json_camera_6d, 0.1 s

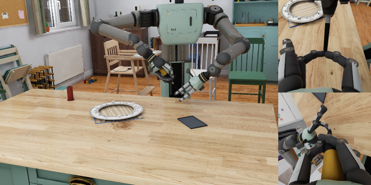R 189 -88 1808, 71 70 -4, -53 57 63, 21, tips 0 -2 143, 23 -7 141, 0 36 147, -23 -5 144. L 246 4 1819, -73 55 40, 31 -25 92, 0, tips 0 9 129, 23 -91 139, 0 -5 131, -23 -87 140. Base. Camera 622, -4 -96 -28
{"right": {"position": [0.189, -0.088, 1.808], "rotation": [-0.464, 0.429, -0.775, -0.526, 0.570, 0.631], "gripper": 0.021, "thumb": [0.000, -0.002, 0.143], "index": [0.023, -0.007, 0.141], "middle": [0.000, 0.036, 0.147], "ring": [-0.023, -0.005, 0.144]}, "left": {"position": [0.246, 0.004, 1.819], "rotation": [-0.606, -0.796, -0.017, 0.305, -0.252, 0.918], "gripper": 0.000, "thumb": [0.000, 0.009, 0.129], "index": [0.023, -0.091, 0.139], "middle": [0.000, -0.005, 0.131], "ring": [-0.023, -0.087, 0.140]}, "base": [0.000, 0.000, 0.000]}

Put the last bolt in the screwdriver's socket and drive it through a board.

{"right": {"position": [0.188, -0.086, 1.806], "rotation": [-0.573, 0.524, -0.631, -0.414, 0.479, 0.774], "gripper": 0.006, "thumb": [0.000, 0.017, 0.130], "index": [0.023, -0.009, 0.140], "middle": [0.000, 0.009, 0.140], "ring": [-0.023, -0.005, 0.143]}, "left": {"position": [0.246, 0.003, 1.818], "rotation": [-0.660, -0.752, 0.015, 0.308, -0.252, 0.918], "gripper": 0.000, "thumb": [0.000, 0.003, 0.125], "index": [0.023, -0.091, 0.138], "middle": [0.000, 0.001, 0.128], "ring": [-0.023, -0.083, 0.143]}, "base": [0.000, 0.000, 0.000]}
